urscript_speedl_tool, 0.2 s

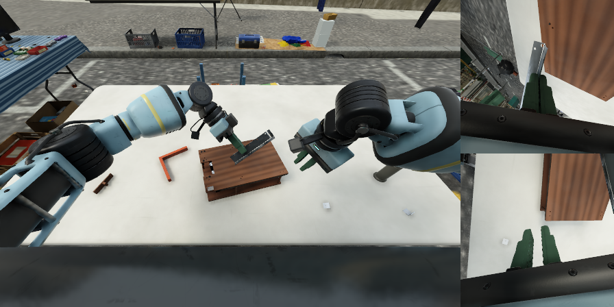R 197 371 259, -7 98 17, -52 -19 84, 14. L 39 414 345, 64 67 -38, 8 43 90, 0. Base. Camera 604, 0 78 62, 100 0 0

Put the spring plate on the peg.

speedl(in_tool([-0.111, -0.145, 0.057, 0.32, -0.02, 0.97]), a=5) # right
rq_move(223) # right
speedl(in_tool([0.017, 0.051, -0.005, -0.33, 0.66, 1.24]), a=5) # left
rq_move(255) # left
set_base([0.000, 0.000, 0.00])
